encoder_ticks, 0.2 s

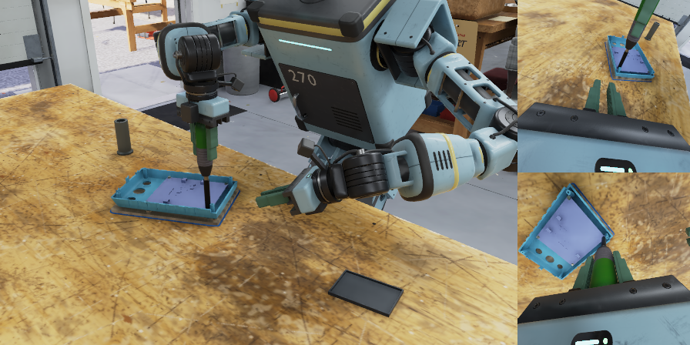R joints 117 0 -78 70 83 -99 65, 543 48 170, 1 0 -100, -6 100 0, 34. L joints 77 64 -57 101 -52 43 -66, 544 228 125, 31 -85 -42, -94 -34 0, 13. Torso joints 370. Base. Camera 1156 832 597, -63 -64 -44, -71 71 -1
3376,2053,1155,2843,2992,918,2791,34,2920,2779,1402,3193,1455,2535,1296,13,370,0,0,2048

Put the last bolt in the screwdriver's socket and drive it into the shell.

3372,2052,1151,2845,2988,919,2793,24,2921,2778,1402,3192,1454,2536,1297,13,370,0,0,2048
